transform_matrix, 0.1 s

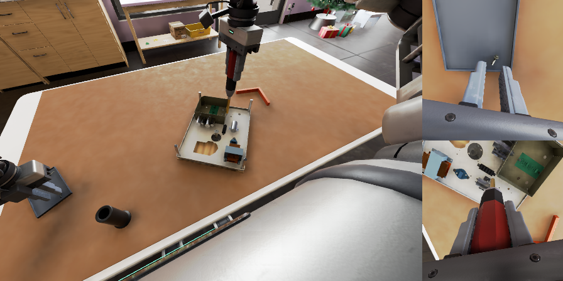R 458 -267 1014, -1 3 -100, 100 9 0, 31. L 426 350 800, 0 0 -100, 24 -97 0, 18. Base. Head -25 54. Camera 106 -31 1250, 53 -25 -81, -42 -91 0
right matrix: -0.091 0.996 -0.006 0.458 0.995 0.091 0.034 -0.267 0.034 -0.002 -0.999 1.014; gripper: 0.031
left matrix: 0.971 0.241 0.002 0.426 0.241 -0.971 -0.002 0.350 0.002 0.003 -1.000 0.800; gripper: 0.018
base: 0.000 0.000 0.000
head: -0.437 0.944

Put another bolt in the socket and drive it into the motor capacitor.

right matrix: -0.091 0.996 -0.001 0.459 0.996 0.091 0.022 -0.274 0.022 0.001 -1.000 0.988; gripper: 0.000
left matrix: 0.969 0.248 -0.001 0.426 0.248 -0.969 0.000 0.350 -0.001 0.000 -1.000 0.793; gripper: 0.021
head: -0.435 0.944
